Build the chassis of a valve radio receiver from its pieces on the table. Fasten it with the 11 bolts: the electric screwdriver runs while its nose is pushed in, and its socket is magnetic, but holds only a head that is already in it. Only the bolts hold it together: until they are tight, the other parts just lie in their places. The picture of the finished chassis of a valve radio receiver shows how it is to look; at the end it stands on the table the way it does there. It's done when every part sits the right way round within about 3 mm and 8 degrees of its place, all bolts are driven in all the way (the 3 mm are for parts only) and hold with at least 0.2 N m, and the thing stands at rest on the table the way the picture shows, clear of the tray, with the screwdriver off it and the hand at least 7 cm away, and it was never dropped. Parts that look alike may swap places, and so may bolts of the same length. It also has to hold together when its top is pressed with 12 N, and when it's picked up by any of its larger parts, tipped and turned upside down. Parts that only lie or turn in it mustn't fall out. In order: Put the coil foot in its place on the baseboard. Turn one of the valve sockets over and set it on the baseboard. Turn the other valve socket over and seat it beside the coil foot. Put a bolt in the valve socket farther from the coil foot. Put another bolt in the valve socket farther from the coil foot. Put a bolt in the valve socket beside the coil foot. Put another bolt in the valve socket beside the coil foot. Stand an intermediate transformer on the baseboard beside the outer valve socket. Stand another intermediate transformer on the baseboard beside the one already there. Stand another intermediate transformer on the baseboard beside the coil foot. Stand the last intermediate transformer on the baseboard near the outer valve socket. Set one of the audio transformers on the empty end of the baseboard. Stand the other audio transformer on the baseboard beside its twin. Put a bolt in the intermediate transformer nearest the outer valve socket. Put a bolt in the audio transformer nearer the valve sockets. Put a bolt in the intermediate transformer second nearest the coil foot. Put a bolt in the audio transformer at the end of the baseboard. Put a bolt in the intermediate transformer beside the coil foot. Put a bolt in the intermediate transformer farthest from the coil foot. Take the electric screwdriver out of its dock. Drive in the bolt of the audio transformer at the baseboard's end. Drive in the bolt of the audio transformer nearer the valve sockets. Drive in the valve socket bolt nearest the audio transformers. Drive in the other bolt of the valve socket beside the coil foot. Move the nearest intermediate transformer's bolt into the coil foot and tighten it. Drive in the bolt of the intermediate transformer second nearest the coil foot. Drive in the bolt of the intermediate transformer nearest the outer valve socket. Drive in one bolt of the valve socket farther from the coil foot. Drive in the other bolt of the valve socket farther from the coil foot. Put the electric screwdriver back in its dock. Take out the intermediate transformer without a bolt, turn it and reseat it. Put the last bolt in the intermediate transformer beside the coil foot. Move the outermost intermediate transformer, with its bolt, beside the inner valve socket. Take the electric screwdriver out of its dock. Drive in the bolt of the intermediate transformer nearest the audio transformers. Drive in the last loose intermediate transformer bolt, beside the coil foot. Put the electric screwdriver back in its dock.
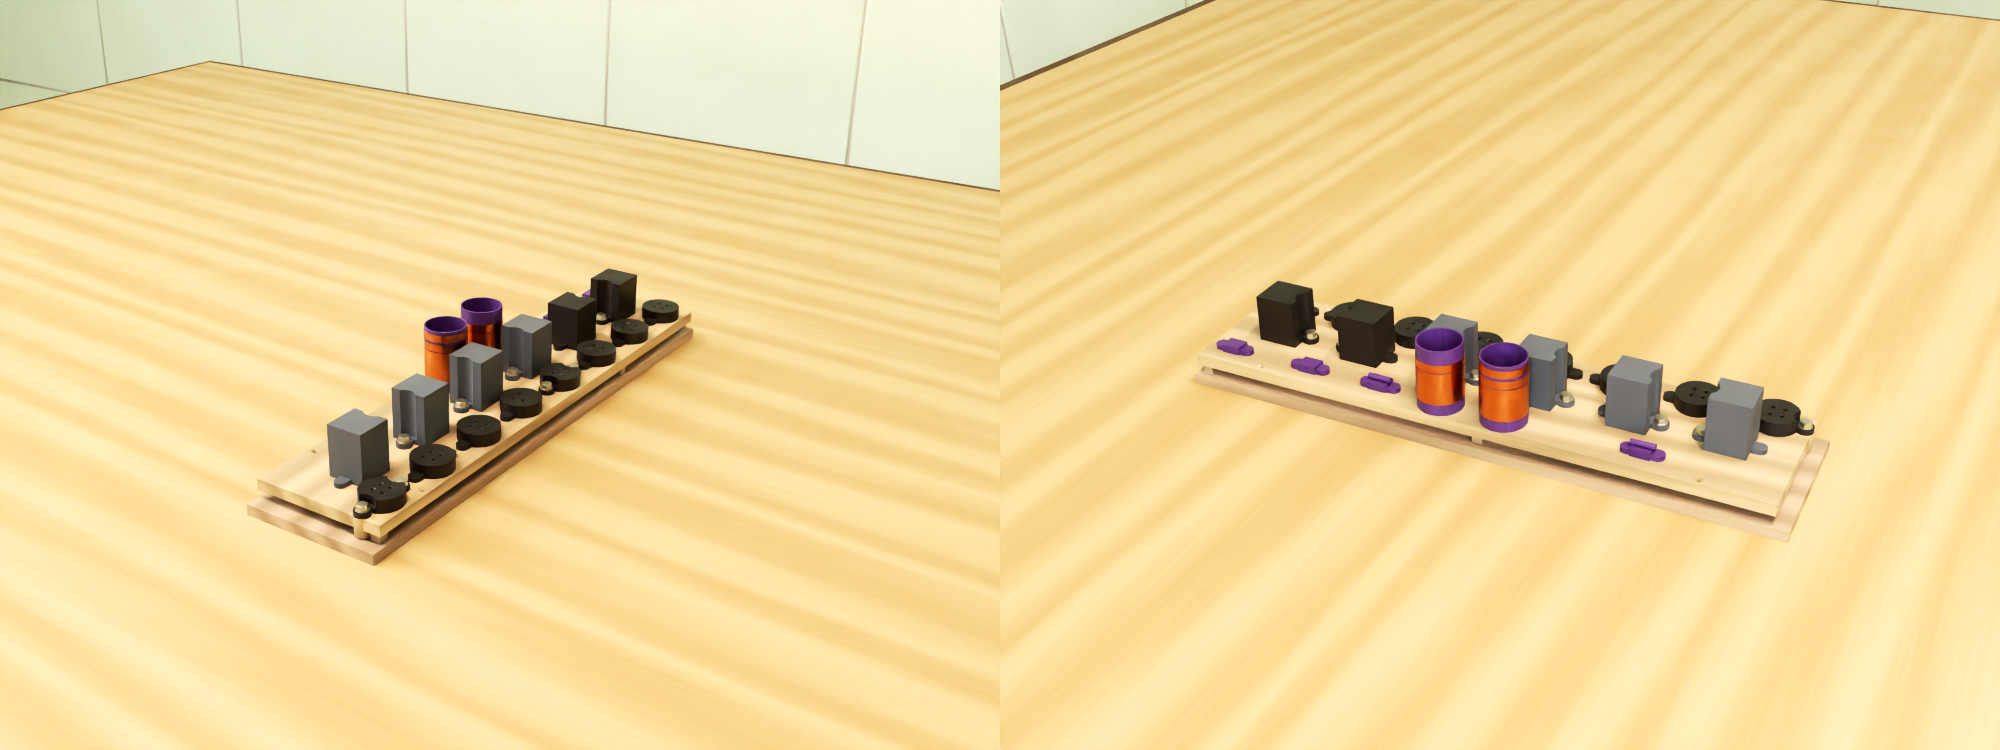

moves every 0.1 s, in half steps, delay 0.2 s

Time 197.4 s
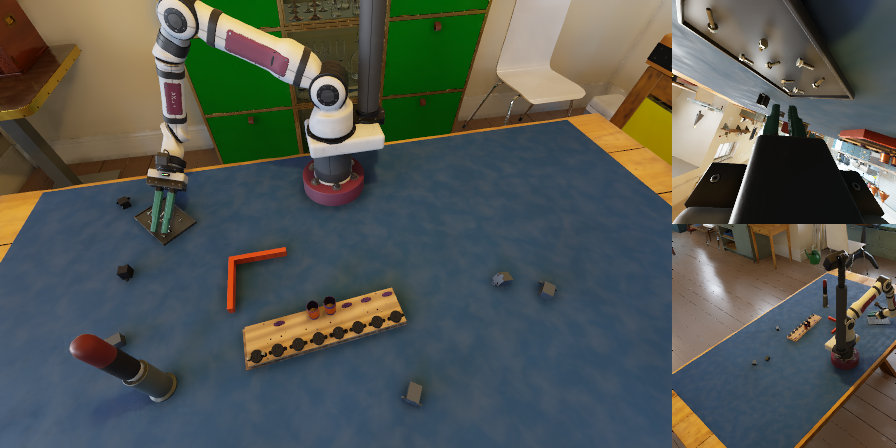C550 R388645372486554417597524499012

R481508568483526483500
R482508566484526484500
R487508557489524486500
R493504545491518489500
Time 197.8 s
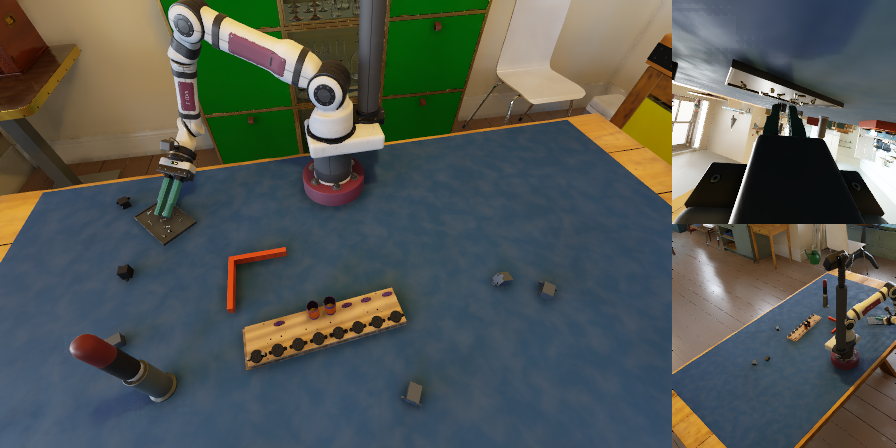C550 R384647389474545415596508475012

R496502527495510494500
R498500510
R500500503500502500500
hold
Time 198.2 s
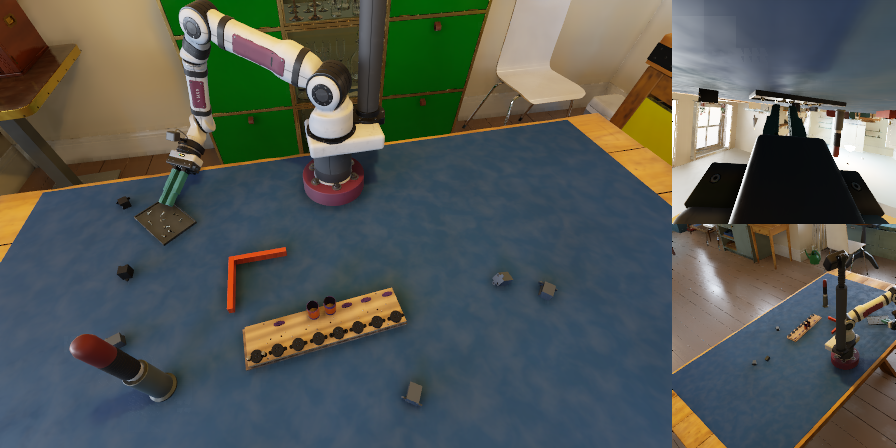C550 R382648397468542415593500464012

hold
hold
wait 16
R500502497
R499504493
